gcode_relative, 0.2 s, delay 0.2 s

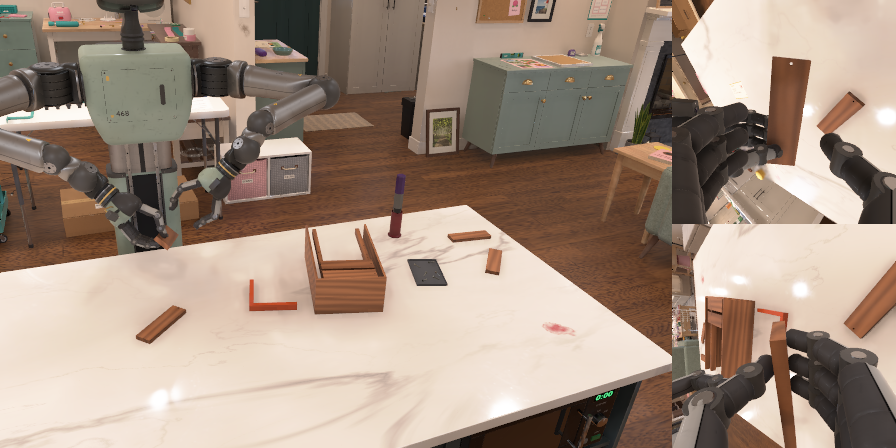R 510 -24 981, 39 66 -64, 0 -70 -72, 7, tips 0 -15 145, 23 10 147, 0 10 147, -23 10 147. L 461 60 1015, 0 -70 -71, 38 66 -65, 61, tips 0 41 145, 23 -38 146, 0 -38 147, -23 -39 147. Base. Camera 1889 -147 1729, -81 37 -46, 39 92 5

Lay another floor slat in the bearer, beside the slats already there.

T1 G91 G1 X0.0 Y0.0 Z0.0 A0.0 B0.0 C0.0 S0.0
T2 G91 G1 X0.1 Y-4.7 Z-4.8 A0.0 B-0.4 C-0.2 S61.7
